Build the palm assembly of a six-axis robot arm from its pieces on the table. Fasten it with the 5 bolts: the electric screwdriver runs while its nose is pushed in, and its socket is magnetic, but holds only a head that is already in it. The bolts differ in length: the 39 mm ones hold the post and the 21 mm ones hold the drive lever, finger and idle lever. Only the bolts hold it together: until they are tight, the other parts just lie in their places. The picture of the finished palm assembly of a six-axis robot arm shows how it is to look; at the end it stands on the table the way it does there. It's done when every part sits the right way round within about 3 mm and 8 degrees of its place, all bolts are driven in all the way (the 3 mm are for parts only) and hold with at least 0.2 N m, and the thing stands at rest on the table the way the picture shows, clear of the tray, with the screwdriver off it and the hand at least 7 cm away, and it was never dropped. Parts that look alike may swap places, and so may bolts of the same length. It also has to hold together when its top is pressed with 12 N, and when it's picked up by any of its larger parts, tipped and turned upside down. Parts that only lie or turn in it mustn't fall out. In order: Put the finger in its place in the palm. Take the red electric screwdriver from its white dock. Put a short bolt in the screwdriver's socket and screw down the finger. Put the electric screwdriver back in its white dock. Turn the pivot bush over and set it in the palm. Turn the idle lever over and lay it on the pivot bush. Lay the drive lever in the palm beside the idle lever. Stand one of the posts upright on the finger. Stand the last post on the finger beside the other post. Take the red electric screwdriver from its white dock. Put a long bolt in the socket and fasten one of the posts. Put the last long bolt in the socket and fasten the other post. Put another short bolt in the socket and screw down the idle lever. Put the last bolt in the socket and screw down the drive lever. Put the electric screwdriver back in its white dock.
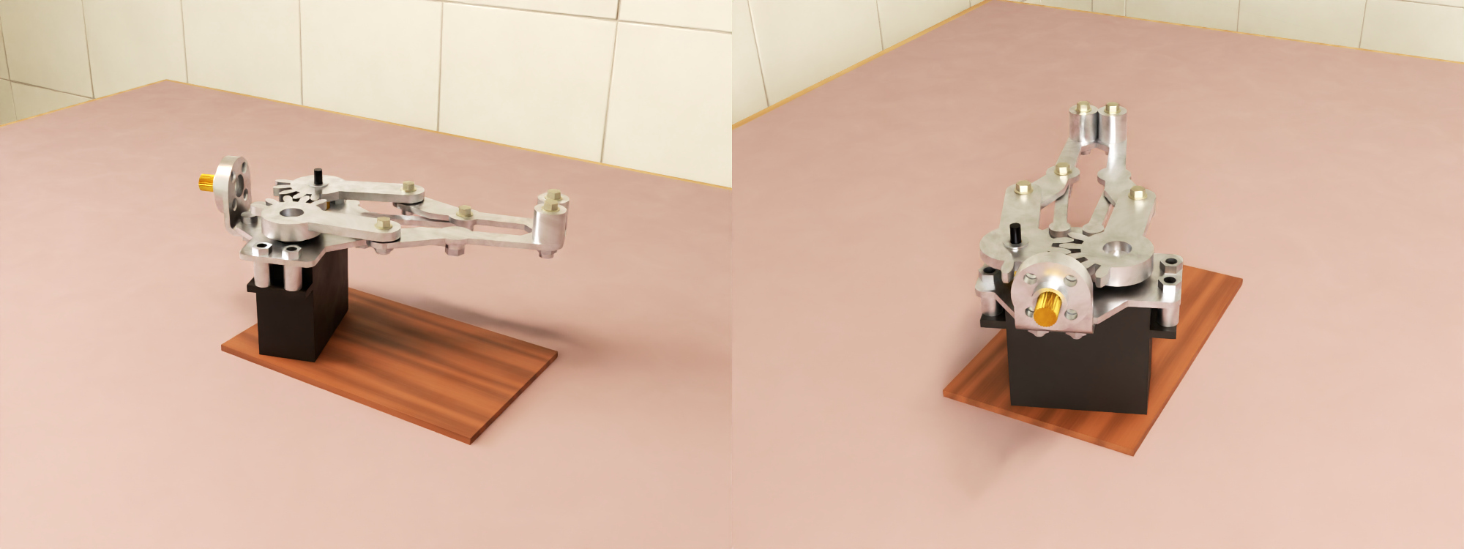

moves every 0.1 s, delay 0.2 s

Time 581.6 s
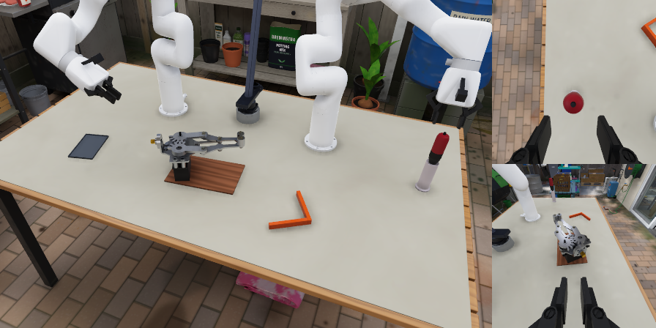C539 R394655529579553469464500407018e416577612 L656657495486593465407500538062e582583583

hold
hold
hold
hold
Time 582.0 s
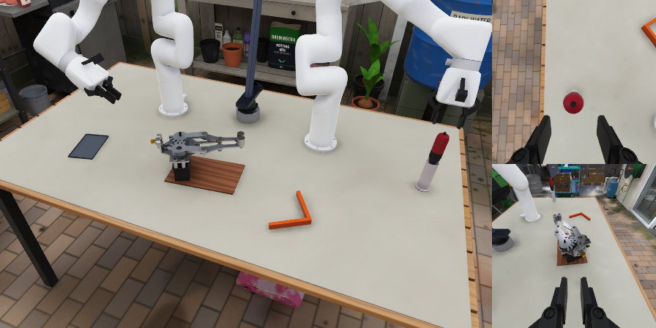C539 R394655529579553469464500407018e416577612 L656657495486593465407500538062e582583583

done
